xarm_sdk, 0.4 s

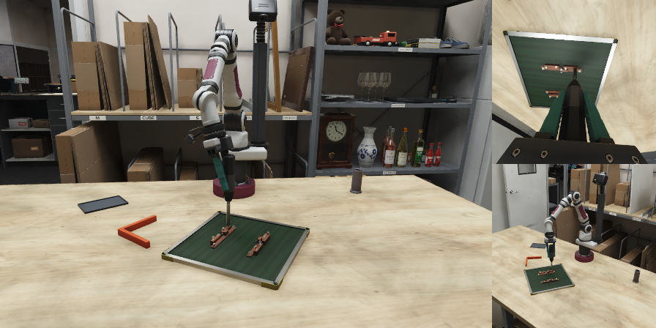R 362 -52 913, 17 25 -95, -84 54 0, 33. Camera 1264 -126 1212, -96 13 -25, 13 99 2
arm.set_servo_cartesian([362.1, -52.5, 912.6, -179.7, 17.4, -122.5])
arm.set_gripper_position(347)

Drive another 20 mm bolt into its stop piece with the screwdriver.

arm.set_servo_cartesian([362.1, -52.5, 909.6, -179.6, 17.4, -122.5])
arm.set_gripper_position(15)
